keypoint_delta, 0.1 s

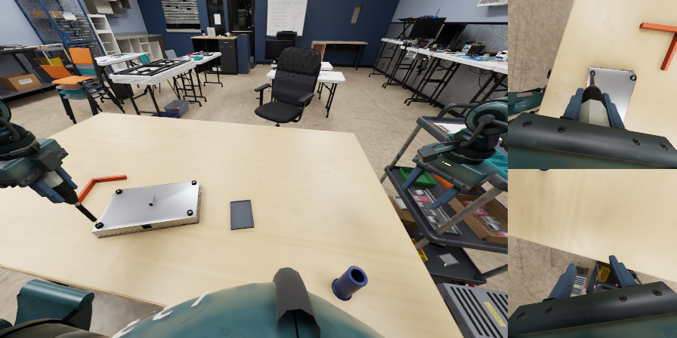R 432 334 287, -1 100 -1, -34 0 94, 60. L -472 318 280, 0 100 0, -5 0 100, 33. Base. Head 10 41. Camera 516, 0 66 76, 100 0 0

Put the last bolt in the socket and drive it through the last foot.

R500500500 L498503500502500467498500533 B500500500 E499500
